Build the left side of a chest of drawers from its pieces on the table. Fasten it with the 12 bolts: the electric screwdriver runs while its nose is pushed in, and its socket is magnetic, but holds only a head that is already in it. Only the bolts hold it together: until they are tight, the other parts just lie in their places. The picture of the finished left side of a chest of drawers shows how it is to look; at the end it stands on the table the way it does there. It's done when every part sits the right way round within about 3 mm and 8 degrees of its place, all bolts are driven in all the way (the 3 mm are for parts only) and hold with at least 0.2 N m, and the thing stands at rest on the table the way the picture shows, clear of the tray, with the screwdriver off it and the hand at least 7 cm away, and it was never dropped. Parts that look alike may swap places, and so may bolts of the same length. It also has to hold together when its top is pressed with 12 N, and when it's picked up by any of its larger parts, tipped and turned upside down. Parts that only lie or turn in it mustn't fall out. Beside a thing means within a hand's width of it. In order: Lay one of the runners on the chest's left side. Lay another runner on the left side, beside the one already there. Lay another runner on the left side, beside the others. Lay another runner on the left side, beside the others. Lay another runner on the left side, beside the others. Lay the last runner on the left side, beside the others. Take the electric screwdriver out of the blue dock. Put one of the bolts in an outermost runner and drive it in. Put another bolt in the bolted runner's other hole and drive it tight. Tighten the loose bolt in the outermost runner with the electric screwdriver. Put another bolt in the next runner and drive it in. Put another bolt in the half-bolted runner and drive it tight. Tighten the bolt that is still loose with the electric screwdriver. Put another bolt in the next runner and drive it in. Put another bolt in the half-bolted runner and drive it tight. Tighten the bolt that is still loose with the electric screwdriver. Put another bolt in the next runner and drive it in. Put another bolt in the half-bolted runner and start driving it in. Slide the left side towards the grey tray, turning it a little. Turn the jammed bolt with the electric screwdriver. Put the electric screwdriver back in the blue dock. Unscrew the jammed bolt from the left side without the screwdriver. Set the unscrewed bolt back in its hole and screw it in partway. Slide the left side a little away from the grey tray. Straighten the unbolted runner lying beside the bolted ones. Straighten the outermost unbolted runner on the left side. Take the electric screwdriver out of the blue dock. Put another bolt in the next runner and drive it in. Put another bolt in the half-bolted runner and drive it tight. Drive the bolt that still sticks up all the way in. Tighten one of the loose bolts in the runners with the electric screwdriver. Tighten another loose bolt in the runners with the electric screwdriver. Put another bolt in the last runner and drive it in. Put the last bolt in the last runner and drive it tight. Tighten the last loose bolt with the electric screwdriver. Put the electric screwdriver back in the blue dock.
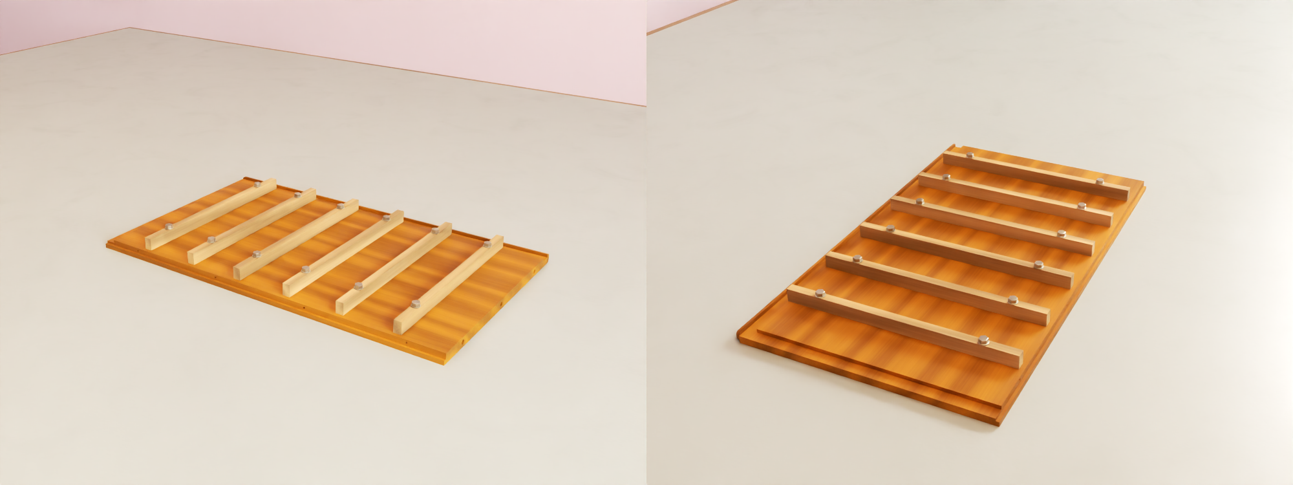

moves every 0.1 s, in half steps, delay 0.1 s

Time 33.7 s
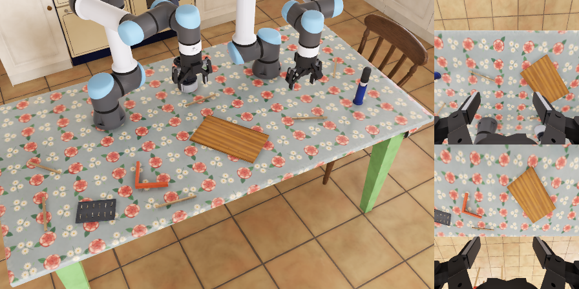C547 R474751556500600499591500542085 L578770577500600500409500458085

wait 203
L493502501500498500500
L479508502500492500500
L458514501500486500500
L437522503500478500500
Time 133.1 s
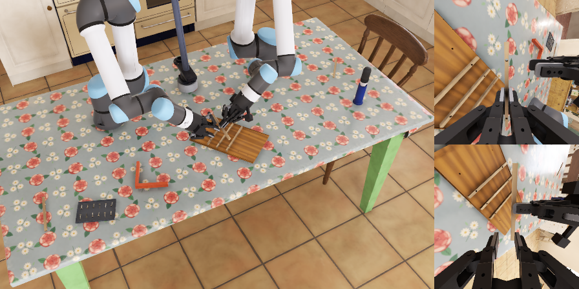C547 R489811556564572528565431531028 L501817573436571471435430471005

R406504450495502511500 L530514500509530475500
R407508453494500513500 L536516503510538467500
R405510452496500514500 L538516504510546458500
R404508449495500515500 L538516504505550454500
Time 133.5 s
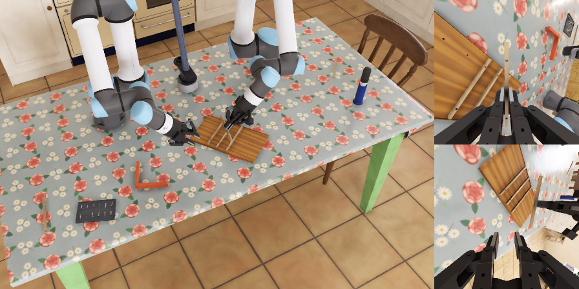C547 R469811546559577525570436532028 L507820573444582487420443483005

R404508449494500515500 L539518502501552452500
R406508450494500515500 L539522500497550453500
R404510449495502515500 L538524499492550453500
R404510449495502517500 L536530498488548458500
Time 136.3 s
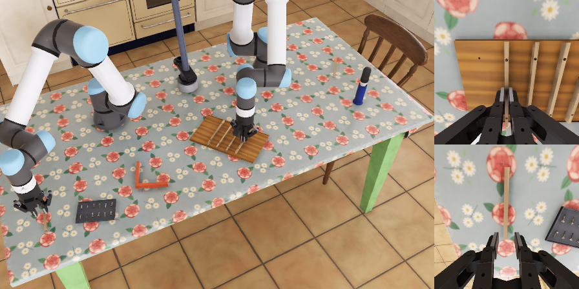C547 R331831474500600500594500534028 L524839573500600500411500546005

hold
R500502500
hold
hold
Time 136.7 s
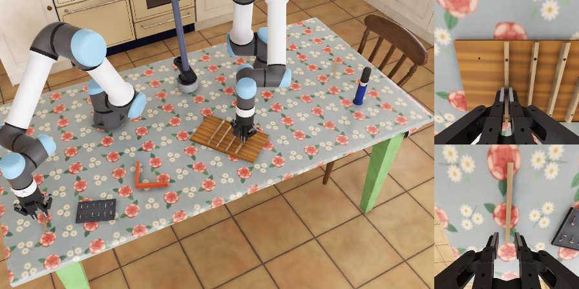C547 R330834474500600499594501534028 L524839573500600500411500546005

hold
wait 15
L500502500
L500506500501500498500
L501508498503500499500
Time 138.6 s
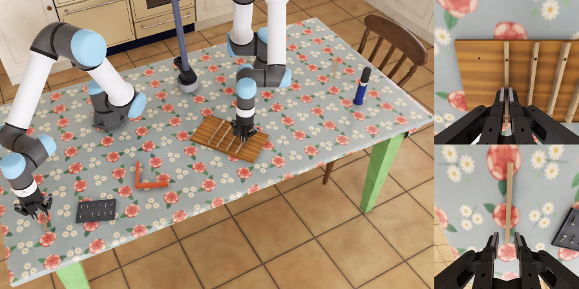C547 R330834474500600499594501534028 L524839573500600500411500546005

L501506498
L500506500
hold
L500504500
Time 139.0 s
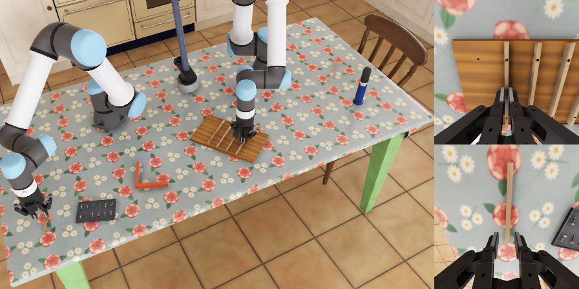C547 R330834474500600499594501534028 L524841573500600501411500546005

L500502500
L500502500
L500502500
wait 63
R500502500 L500502500500500500514
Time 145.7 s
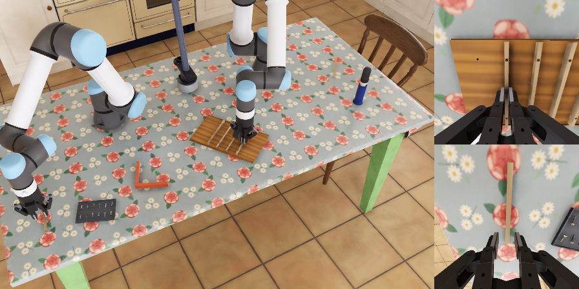C547 R330834474500600499594501534028 L524841573500600501411500546005

R502512501500502500500 L500502500500500500510
R504526502500504500500
R504534502500504500500
R502534501 L500498500
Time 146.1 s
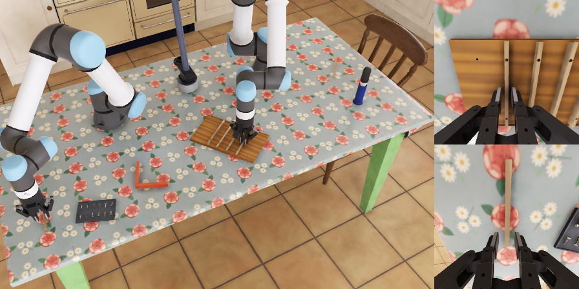C547 R331838474500600499595501532028 L524841573500600501411500546016

R500526500500502500500 L500484500
R500518500 L500468500
L500462500
R500504500 L500468500
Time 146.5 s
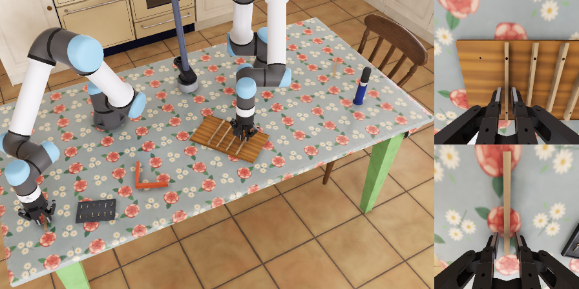C547 R331843474500600499595501531028 L524837573500600501411500546016

L500482500500500500500
L500494500
hold
R500500500500500500472
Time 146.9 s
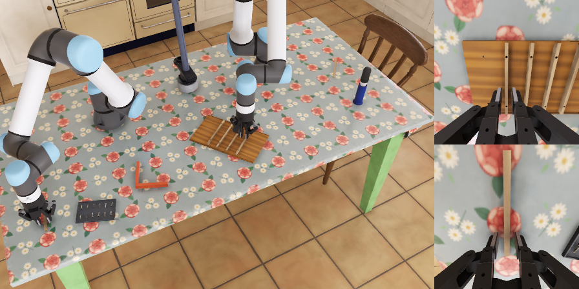C547 R331843474500600499595501531028 L524833573500600501411500546016

hold
hold
hold
hold
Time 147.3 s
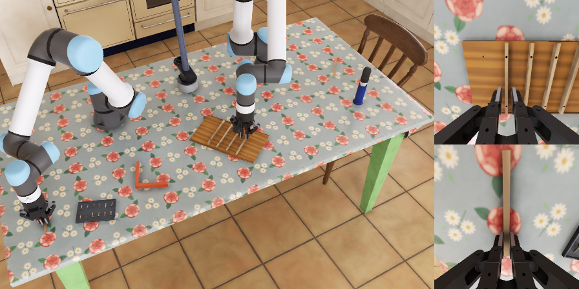C547 R331843474500600499595501531009 L524833573500600501411500546016

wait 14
R500490500 L498488499
R502476501 L497474501
R505452502 L491460505503490508500
R512434507501500498500 L483454508508476521510
R536428518502498495500 L479452508510462533500
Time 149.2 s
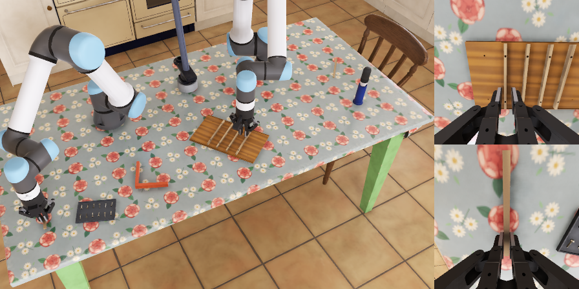C547 R331838474500600499595501531009 L523828574498600502410498543016

R563442534504498491500 L478454510512452542500
R584460543504498491500 L478456510510446548500
R591474547504500491500 L477458507505444548500
R595486548505500489500 L475460507501446548500
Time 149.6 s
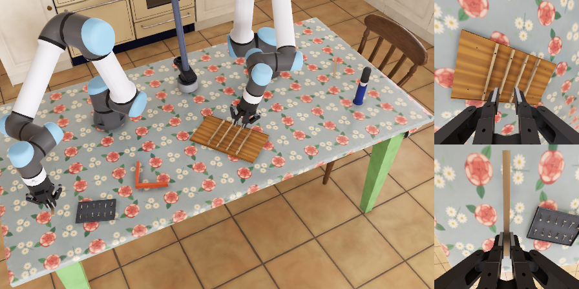C547 R344825481505600500594495533009 L518818576469595503406469510026

R596490549506498487500 L473458506493446550500
R596492551506498487500 L471466502490452543500
R599490552506498485500 L466476498490458537500
R599490552506498485500 L467492496492472527500
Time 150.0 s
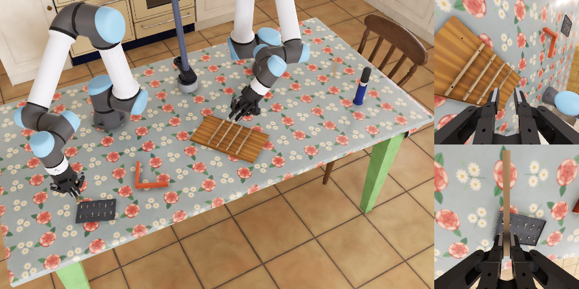C547 R365822492512599504594487533009 L512809577442579482424439478026

R596488551505498485500 L474510495494486515500
R596490551505498485500 L483514495
R596490549506498485500
R598490550507498484500
